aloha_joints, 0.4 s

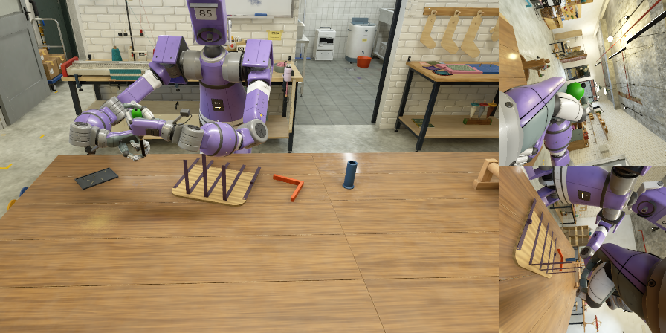R joints 74 39 -35 71 127 -98 -135, 508 -133 963, 24 79 -56, -83 47 31, 0, tips 18 39 106, 19 51 108, 7 45 63, -10 44 56. L joints 80 7 -39 71 129 -51 36, 538 -146 1161, -56 -72 41, -75 65 13, 0, tips 35 -64 103, 20 -38 68, 6 -37 67, -10 -34 61. Torso joints 414. Base. Camera 1486 408 1547, -85 -15 -50, -18 98 2
[1.389, 0.114, -0.676, 1.247, 2.250, -0.895, 0.625, 0.00, 0.035, -0.064, 0.103, 0.020, -0.038, 0.068, 0.006, -0.037, 0.067, -0.010, -0.034, 0.061, 1.298, 0.674, -0.608, 1.248, 2.218, -1.704, -2.354, 0.00, 0.018, 0.039, 0.106, 0.019, 0.051, 0.108, 0.007, 0.045, 0.063, -0.010, 0.044, 0.056, 0.414, 0.000, 0.000, 0.000]

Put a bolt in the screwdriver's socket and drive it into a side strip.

[1.386, 0.115, -0.677, 1.252, 2.250, -0.890, 0.629, 0.00, 0.034, -0.066, 0.102, 0.021, -0.047, 0.057, 0.005, -0.044, 0.059, -0.010, -0.043, 0.054, 1.176, 0.799, -0.554, 1.541, 2.120, -1.415, -2.212, 0.00, 0.019, 0.049, 0.100, 0.021, 0.041, 0.101, 0.007, 0.045, 0.063, -0.010, 0.044, 0.055, 0.415, 0.000, 0.000, 0.000]
